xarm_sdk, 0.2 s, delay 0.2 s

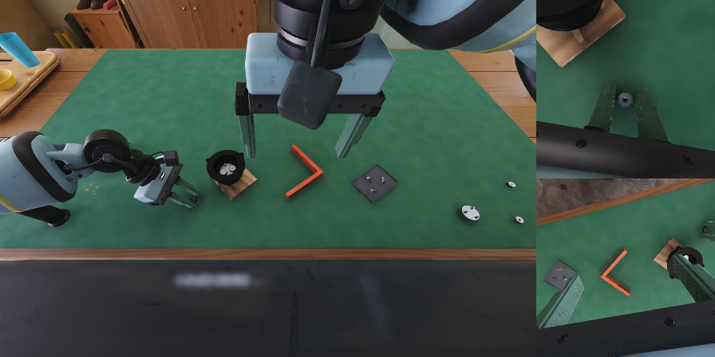R 363 -38 288, -1 0 -100, 0 100 0, 110. L 415 205 16, -8 -49 -87, -99 17 0, 26. Head 0 59. Camera 198 0 484, 51 0 -86, 0 -100 0
right.set_servo_cartesian([362.9, -38.3, 288.5, 179.9, -0.4, -179.8])
right.set_gripper_position(850)
left.set_servo_cartesian([414.7, 204.6, 16.2, -179.8, -29.8, -100.0])
left.set_gripper_position(198)
head.move(0.0, 59.3)

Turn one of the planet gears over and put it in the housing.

left.set_gripper_position(127)
